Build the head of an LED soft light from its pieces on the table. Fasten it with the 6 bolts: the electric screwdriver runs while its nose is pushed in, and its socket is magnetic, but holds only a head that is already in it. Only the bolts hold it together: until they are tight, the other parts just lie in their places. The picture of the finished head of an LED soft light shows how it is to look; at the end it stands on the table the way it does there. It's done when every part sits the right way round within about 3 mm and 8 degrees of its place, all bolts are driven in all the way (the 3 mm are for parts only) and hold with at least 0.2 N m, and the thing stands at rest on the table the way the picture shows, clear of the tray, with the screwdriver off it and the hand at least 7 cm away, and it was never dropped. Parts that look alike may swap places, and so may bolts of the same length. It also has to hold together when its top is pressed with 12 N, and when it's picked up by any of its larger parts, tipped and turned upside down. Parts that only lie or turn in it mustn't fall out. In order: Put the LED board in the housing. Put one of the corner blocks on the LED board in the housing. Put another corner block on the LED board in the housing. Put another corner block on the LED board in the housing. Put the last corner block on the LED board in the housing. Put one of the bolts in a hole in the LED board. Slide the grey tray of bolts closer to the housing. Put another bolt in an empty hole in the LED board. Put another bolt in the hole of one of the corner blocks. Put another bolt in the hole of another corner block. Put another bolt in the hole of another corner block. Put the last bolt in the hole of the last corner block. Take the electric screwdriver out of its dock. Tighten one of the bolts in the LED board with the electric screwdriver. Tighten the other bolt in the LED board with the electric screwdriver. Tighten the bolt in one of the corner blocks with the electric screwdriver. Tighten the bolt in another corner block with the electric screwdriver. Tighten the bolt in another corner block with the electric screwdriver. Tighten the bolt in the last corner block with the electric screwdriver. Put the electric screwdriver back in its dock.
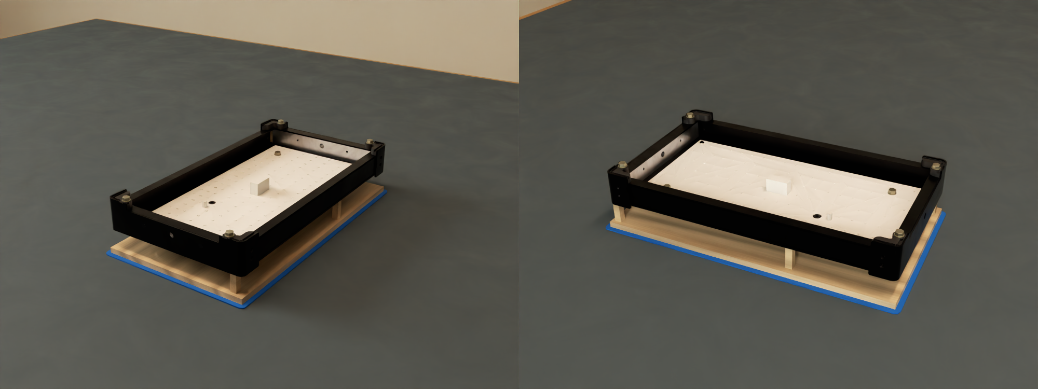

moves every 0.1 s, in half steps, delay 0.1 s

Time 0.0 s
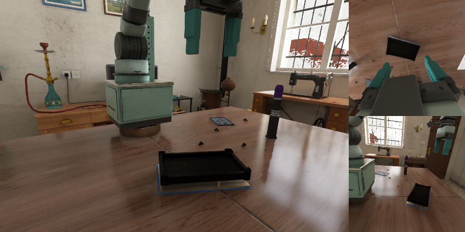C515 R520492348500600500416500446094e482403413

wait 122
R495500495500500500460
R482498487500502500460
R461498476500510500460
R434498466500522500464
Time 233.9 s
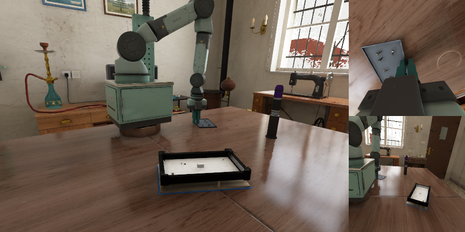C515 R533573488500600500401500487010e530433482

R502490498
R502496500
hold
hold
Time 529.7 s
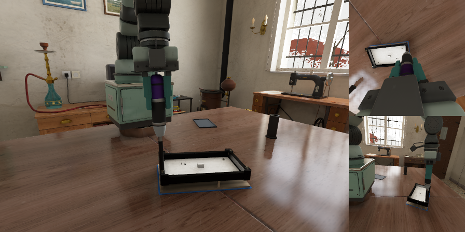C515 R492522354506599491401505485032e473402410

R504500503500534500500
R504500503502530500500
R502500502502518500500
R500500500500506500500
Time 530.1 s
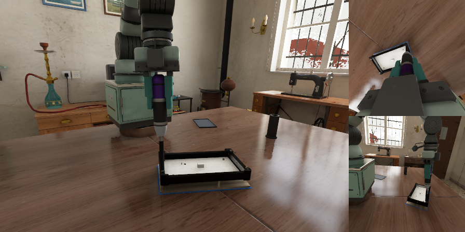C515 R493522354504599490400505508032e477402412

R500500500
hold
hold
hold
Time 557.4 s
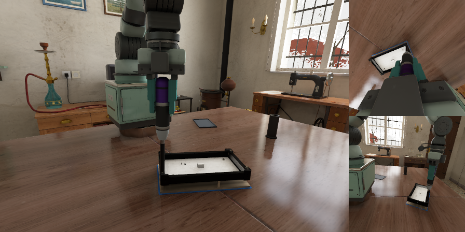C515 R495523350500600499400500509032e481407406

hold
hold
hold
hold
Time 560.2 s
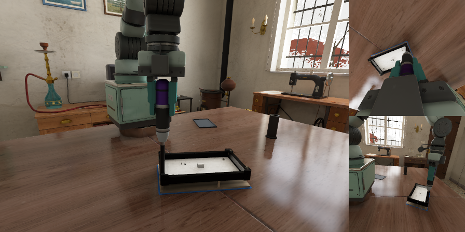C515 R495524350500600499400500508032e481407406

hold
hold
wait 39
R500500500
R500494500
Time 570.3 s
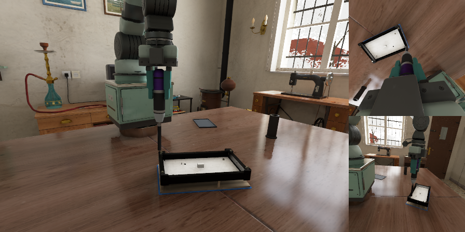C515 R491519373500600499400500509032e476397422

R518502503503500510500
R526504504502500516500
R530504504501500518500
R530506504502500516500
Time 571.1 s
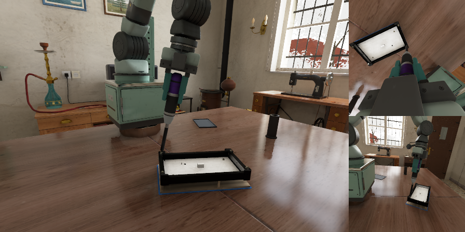C515 R500521374481598502402481509032e489401421

hold
hold
hold
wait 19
R500498502498500502500
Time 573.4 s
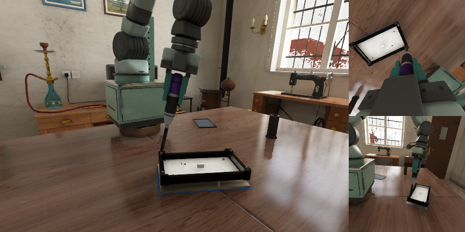C515 R500522374481598502402481509032e489402421

hold
hold
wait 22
R500500500
hold
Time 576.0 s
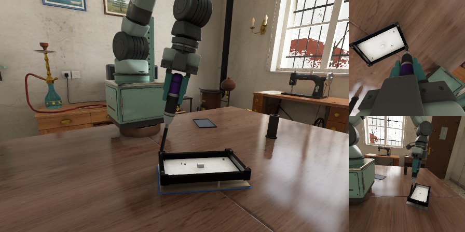C515 R500522375480598501402480509032e490402422

R500500500
R500500500
hold
R500500500
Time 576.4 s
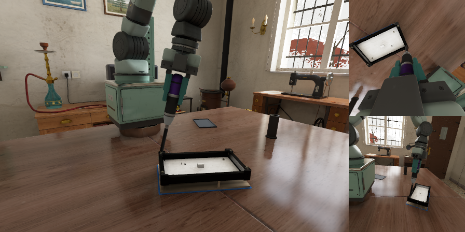C515 R500522375480598501402480509032e490402422

R500500500
R500500500
R500500500
R500502500
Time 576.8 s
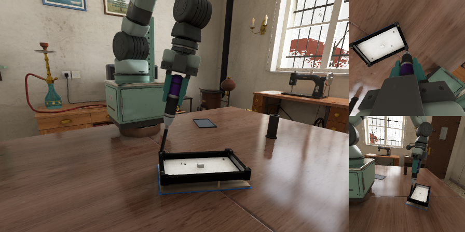C515 R500522375480598501402480509032e490402421

hold
hold
R500500500
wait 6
R500500498500506500500
R499500496500518500500
R499500494500528500500
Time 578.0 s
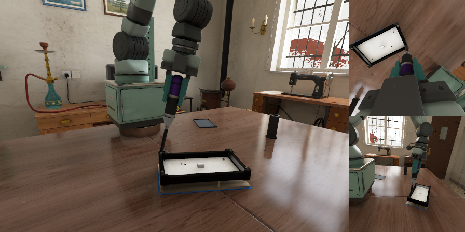C515 R500522374480598501403480512032e490402421

R497500492500532500500
R497500492500534500500
R497500492500534500500
R497500493500528500500
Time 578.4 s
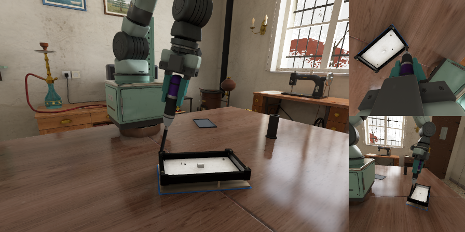C515 R500522373481598506408480535032e491403419

R499500496
hold
hold
R500498500
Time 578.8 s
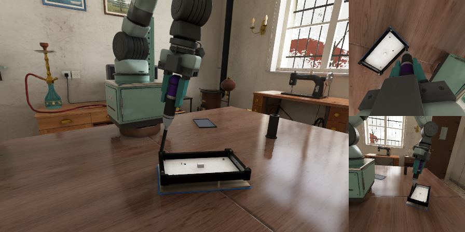C515 R499522372481598508412480543032e492404418

hold
hold
hold
hold
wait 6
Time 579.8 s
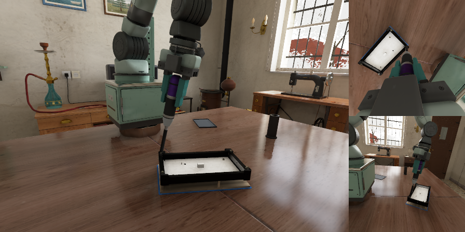C515 R499522372482598508412480543032e492404418

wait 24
R496498501498500498500
R489498504495500493500
R485498506496500489500
R485500506496500489500
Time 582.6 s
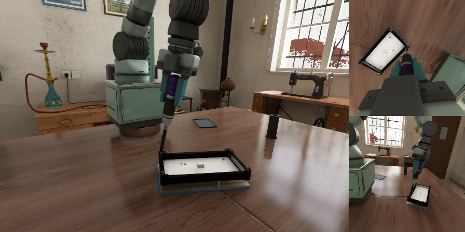C515 R499522372484598507411482543032e490403419

R485500506495500491500
R485500506495500491500
R483500506495500491500
R485500506495500491500
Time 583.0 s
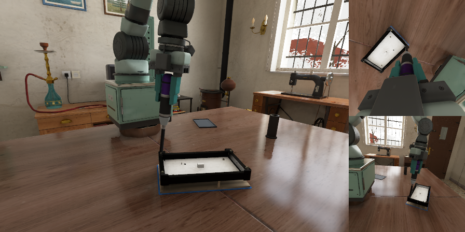C515 R495522374492600504410491543032e485400420

R485500506495500493500
R485500506495500493500
R489500504497500495500
R494500501
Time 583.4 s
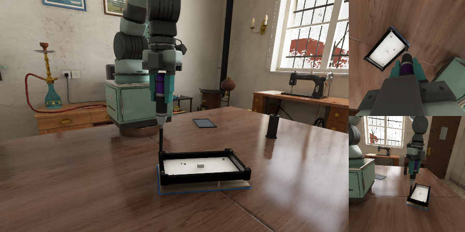C515 R492522375499600500410499544032e479398422

R498500500
hold
hold
hold
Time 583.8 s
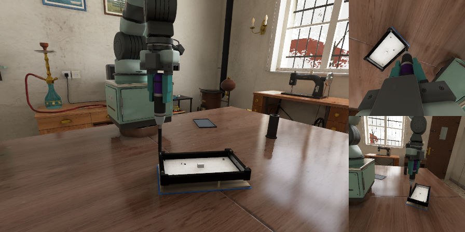C515 R492522375500600500410500544032e479398422

hold
hold
hold
hold
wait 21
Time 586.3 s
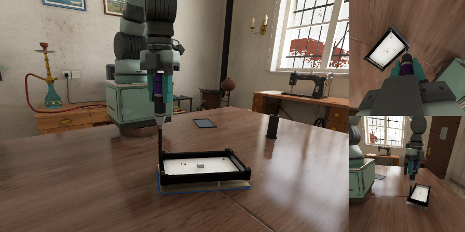C515 R492522375500600500410500544032e479398422

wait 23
R500500500
R500504500
R500508500
R498508500
hold
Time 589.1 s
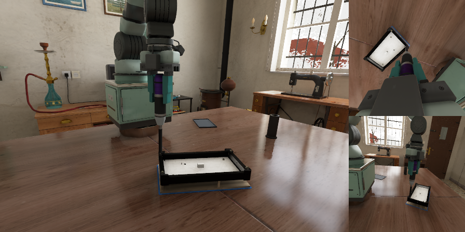C515 R492522375500600500410500544032e479398421

hold
R500506502
hold
hold
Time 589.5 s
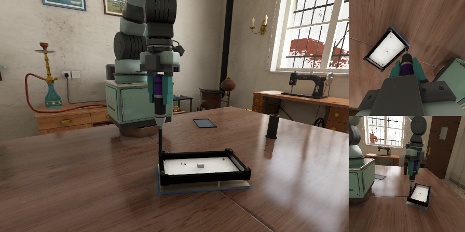C515 R492523375500600500410500544032e479398421

R498506500
hold
hold
hold
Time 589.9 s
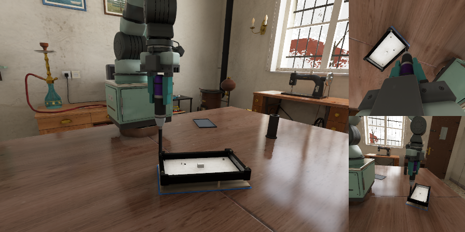C515 R492523375500600500410500543032e479398421

R498508500
hold
hold
hold
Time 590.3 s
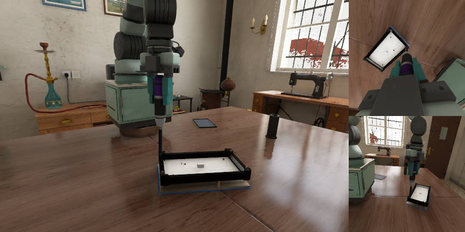C515 R492523375500600500410500543032e479398421

hold
R500506502
hold
hold
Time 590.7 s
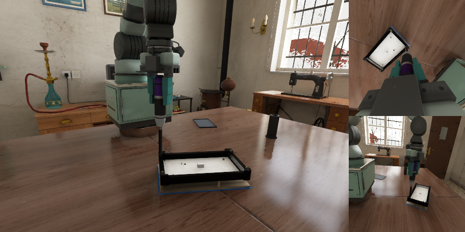C515 R492523375500600500410500543032e479398421

R498508500
hold
hold
hold
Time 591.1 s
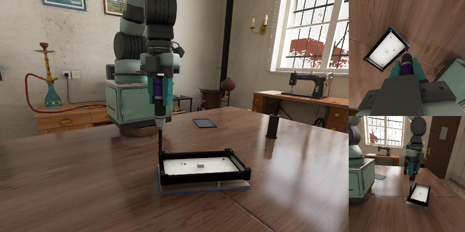C515 R492524375500600500410500543032e479398420

hold
hold
hold
hold
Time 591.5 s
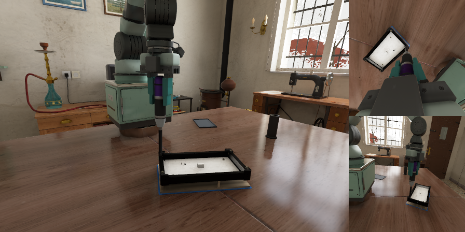C515 R492524375500600500410500543032e479398420

hold
R498508502
hold
hold
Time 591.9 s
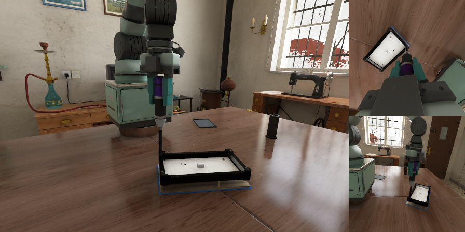C515 R492524375500600500410500543032e479398420

hold
hold
hold
hold
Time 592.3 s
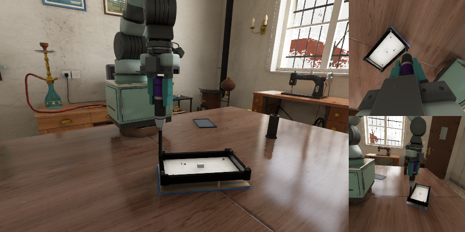C515 R492524375500600500410500543032e479398420

R500508500
hold
hold
hold
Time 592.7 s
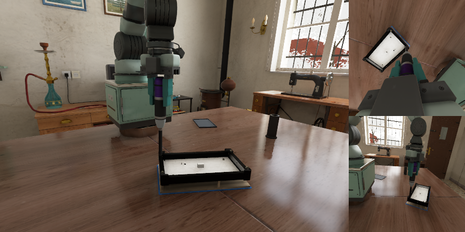C515 R492524375500600500410500543032e480399420

hold
hold
hold
hold
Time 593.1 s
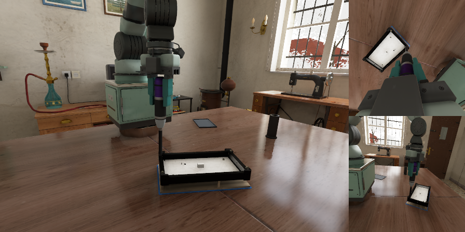C515 R492524375500600500410500543032e480399420

R498508502
hold
hold
hold
hold
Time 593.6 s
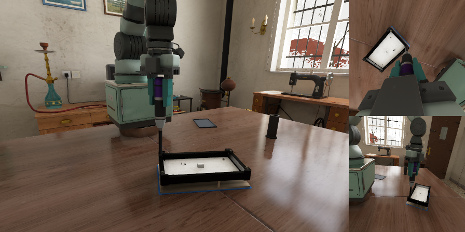C515 R492524375500600500410500543032e479399420

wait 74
R498504500
R500496500
R500488502
R502480502
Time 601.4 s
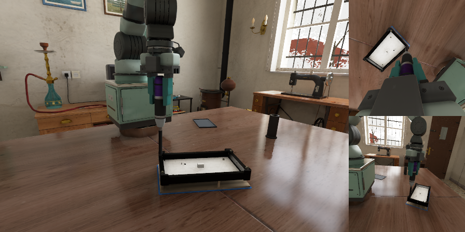C515 R492523375500600500410500544032e479398420

R513468506500498500500
R536456515500492500500
R558456531500488500500
R577458542500484500500
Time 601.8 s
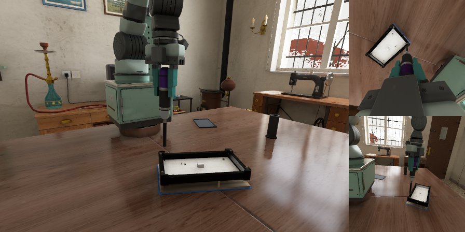C515 R497517378500600500409500540032e478396426

R586464547500482500500
R588472549500482500500
R592476550500482500500
R593478552502482500500
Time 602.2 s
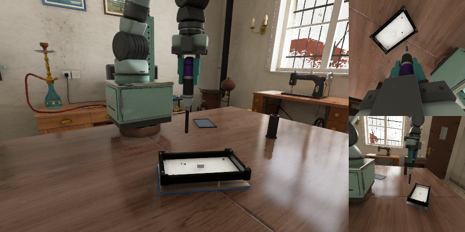C515 R514510388499600499404500528032e480394434

R595480552502484500500
R594484550500484498500
R596486550500484498500
R592486550500484500500
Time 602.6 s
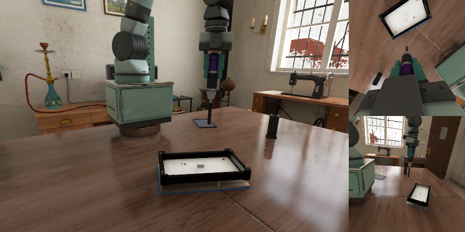C515 R534506399499600500401500516032e485395438

R596488550500484500500
R594490550500484498500
R595492552500484498500
R590492550500484500500
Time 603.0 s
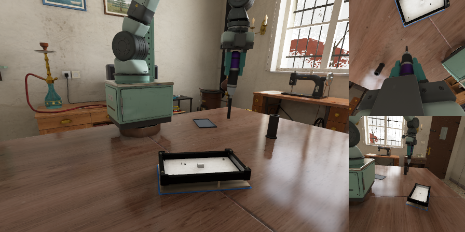C515 R554504410499600500400499505032e494398440

R594494550500484500500
R592494550500484498500
R593494552500482498500
R593494552500482500500
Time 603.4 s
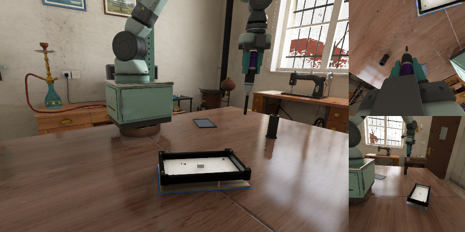C515 R574503421500600500400500493032e505403442

R594498550500484500500
R594500550500484498500
R594500550500482498500
R594500550500480500500
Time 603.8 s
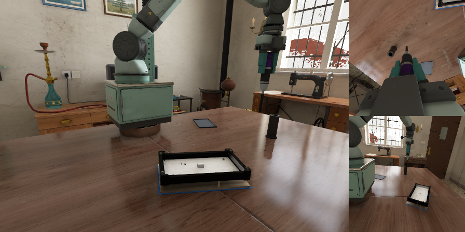C515 R593503432499600500402499481032e517413444

R592502548500482500500
R585504543500484498500
R565508536500488498500
R535516521
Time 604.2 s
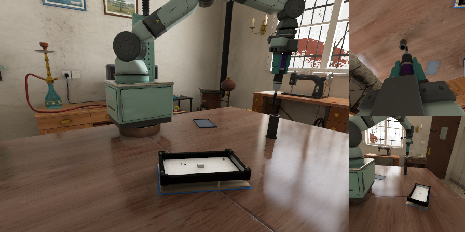C515 R611504442499600500405499468032e531427448

R513522508
R504518501
R502512500
hold
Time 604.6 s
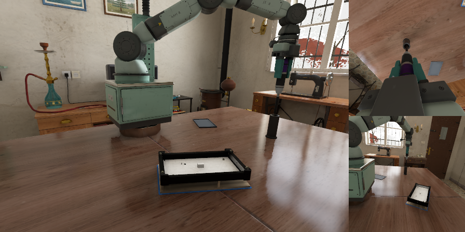C515 R614508444500600500406500467032e535433449

hold
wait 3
R498500500
R498518500
R500542500
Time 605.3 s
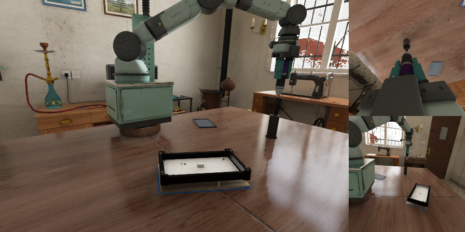C515 R614509444500600500406500467032e535434449

R500556500
R500558502
R500556502
R500558500
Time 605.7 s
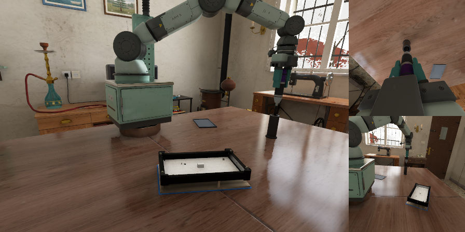C515 R614519444500600500406500467032e536437449

R500548500
R498534500
R500524500
R500524500
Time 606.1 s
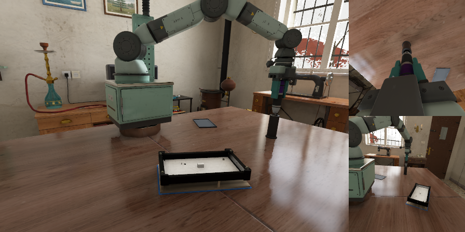C515 R614530444500600500406500467032e539441449

R500520500
R500516500
hold
hold
